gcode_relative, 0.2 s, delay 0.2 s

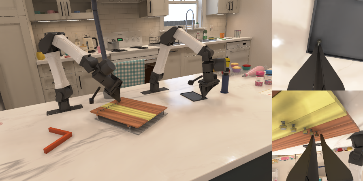R 236 -28 56, -2 70 -72, -100 -4 -1, 11. L 361 458 16, 2 13 -99, -99 11 0, 2. Camera 1169 -317 412, -88 38 -30, 41 91 -7

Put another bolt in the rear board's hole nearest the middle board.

T1 G91 G1 X0.2 Y0.0 Z2.8 A-0.2 B0.4 C-0.2 S10.6
T2 G91 G1 X-0.7 Y-0.6 Z1.7 A-0.2 B0.2 C-0.1 S0.0
